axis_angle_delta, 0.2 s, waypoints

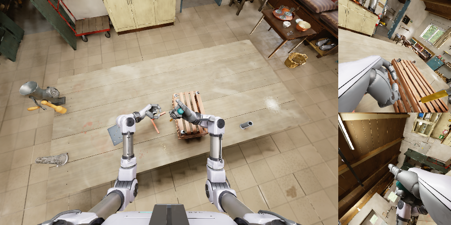R 373 -3 402, -52 79 32, 85 45 25, 0, tips 68 94 79, 21 33 69, 5 29 63, -10 28 61, -27 40 71. L 467 53 201, -14 -89 -43, -99 7 16, 1, tips 16 -35 108, 22 -58 109, 5 -44 74, -11 -40 66, -27 -37 60. Base. Head 0 69. Camera 216 0 869, 36 0 -93, 0 -100 0

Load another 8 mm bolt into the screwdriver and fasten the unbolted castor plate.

right position: -3.2 -2.3 -1.4; rotation: -0.78 0.13 0.61 11.5; gripper: 0.0; thumb: -0.4 0.1 0.0; index: 0.0 0.1 -0.5; middle: 0.0 0.4 -0.5; ring: 0.0 0.2 -0.4; little: 0.0 0.0 -0.3
left position: 0.8 -0.7 2.1; rotation: 0.25 -0.93 -0.28 14.0; gripper: 0.1; thumb: 0.0 0.0 0.0; index: 0.0 0.1 0.0; middle: 0.0 0.0 0.0; ring: 0.0 0.0 0.0; little: 0.0 0.0 0.0
